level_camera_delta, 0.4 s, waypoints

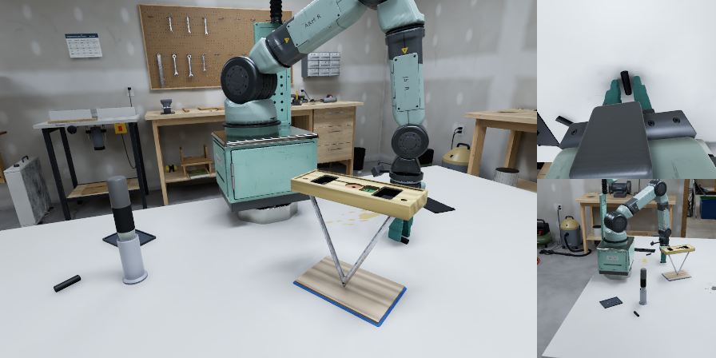R 300 348 646, -1 100 0, -83 -1 -56, 25. Camera 370, -1 30 95, 100 4 0

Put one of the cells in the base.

R500504500500500500475
